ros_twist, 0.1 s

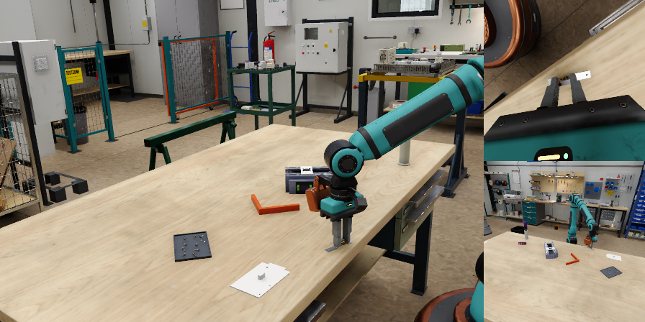R 472 233 783, 0 1 -100, 51 86 0, 22. Base. Camera 182 1325 1361, 45 -84 -30, -89 -45 -5

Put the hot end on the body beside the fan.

twist: {linear: {x: -0.004, y: 0.001, z: 0.048}, angular: {x: 0.00, y: 0.00, z: 0.00}}
gripper: {position: 0.016}
cmd_vel: {linear: {x: 0.000, y: 0.000}, angular: {z: 0.00}}
